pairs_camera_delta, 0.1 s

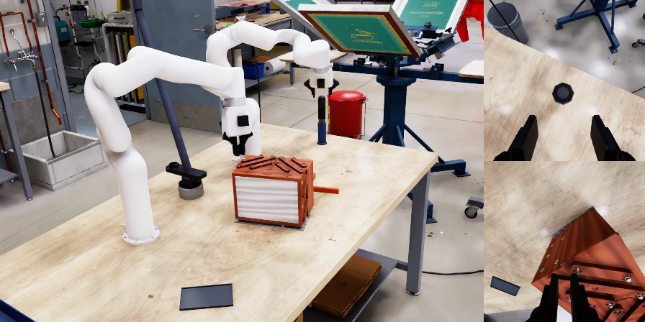R -10 -45 1791, 8 98 18, 86 -16 49, 14. L 364 -313 2313, 15 60 79, 98 1 -19, 62. Camera 907, -7 -92 -39

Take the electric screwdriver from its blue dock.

R: position x=-18 y=+12 z=-50 rotation rx=+1.8 ry=+4.5 rz=+1.8 grip=+20 | L: position x=+0 y=+0 z=+0
